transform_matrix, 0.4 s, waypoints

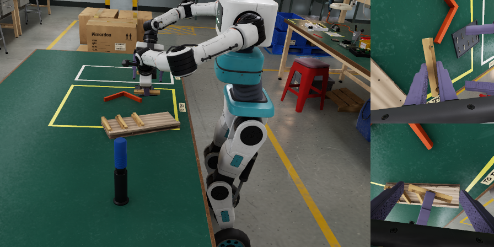R 445 -64 136, 0 58 -82, -99 -14 -9, 114. L 440 8 99, 0 -59 -81, 6 -81 59, 18. Base. Camera 314 1519 724, -4 -89 -46, -100 0 7
right matrix: 0.164 -0.986 -0.003 0.445 -0.804 -0.135 0.579 -0.064 -0.572 -0.093 -0.815 0.136; gripper: 0.114
left matrix: 0.998 0.058 0.004 0.440 0.050 -0.807 -0.588 0.008 -0.031 0.587 -0.809 0.099; gripper: 0.018
base: 0.000 0.000 0.000

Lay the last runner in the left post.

right matrix: 0.447 -0.894 -0.011 0.454 -0.764 -0.388 0.516 -0.124 -0.466 -0.222 -0.857 0.136; gripper: 0.101
left matrix: 0.948 0.319 0.009 0.434 0.278 -0.812 -0.514 0.024 -0.157 0.489 -0.858 0.097; gripper: 0.000
